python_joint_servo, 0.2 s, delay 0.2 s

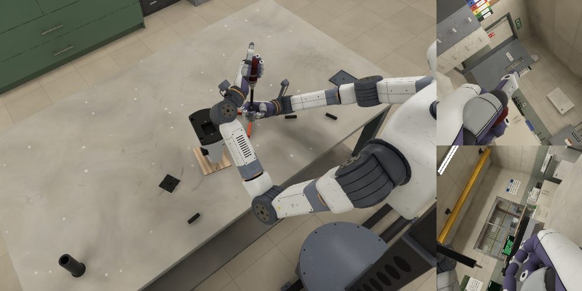R joints 51 2 -81 38 10 63 150, 553 153 192, -52 75 40, 82 57 1, 0, tips 18 42 106, 19 53 107, 7 43 68, -10 42 60, -21 40 54. L joints 28 17 -2 101 104 -65 38, 534 90 422, -34 -93 16, -94 33 -11, 0, tips 66 -95 79, 22 -41 79, 5 -40 77, -11 -36 72, -29 -46 75. Torso joints 719. Base. Camera -72 686 1165, 49 -30 -81, -59 -80 -6
right.servo_j([0.891, 0.034, -1.415, 0.660, 0.172, 1.098, 2.623])
right.gripper.move(0.000)
right.move_thumb(0.018, 0.042, 0.106)
right.move_index(0.019, 0.053, 0.107)
right.move_middle(0.007, 0.043, 0.068)
right.move_ring(-0.010, 0.042, 0.060)
right.move_little(-0.021, 0.040, 0.054)
left.servo_j([0.489, 0.293, -0.029, 1.769, 1.818, -1.131, 0.663])
left.gripper.move(0.000)
left.move_thumb(0.066, -0.095, 0.079)
left.move_index(0.022, -0.041, 0.079)
left.move_middle(0.005, -0.040, 0.077)
left.move_ring(-0.011, -0.036, 0.072)
left.move_little(-0.029, -0.046, 0.075)
torso.move(0.719)
base.move(0.000, 0.000, 0.000)

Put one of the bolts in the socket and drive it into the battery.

right.servo_j([0.879, 0.090, -1.412, 0.773, 0.172, 0.982, 2.598])
right.move_thumb(0.018, 0.043, 0.105)
right.move_index(0.019, 0.052, 0.106)
left.servo_j([0.520, 0.306, -0.022, 1.740, 1.830, -1.146, 0.664])
left.move_thumb(0.064, -0.096, 0.080)
left.move_index(0.022, -0.041, 0.076)
left.move_middle(0.005, -0.040, 0.071)
left.move_ring(-0.012, -0.038, 0.068)
left.move_little(-0.029, -0.047, 0.074)
